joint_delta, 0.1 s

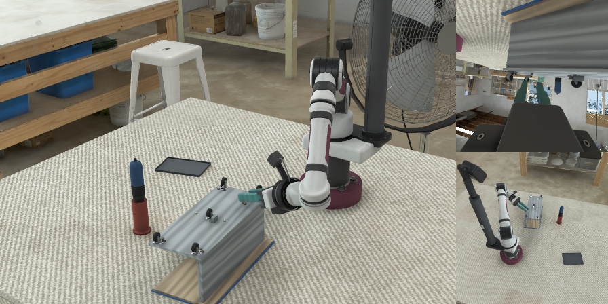R joints -25 56 81 -85 122 -73, 369 -7 158, -26 -88 -39, 96 -28 0, 20. Camera 1475 824 887, -71 -57 -41, -61 79 -3

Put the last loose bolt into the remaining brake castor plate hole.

R500502500502497503500
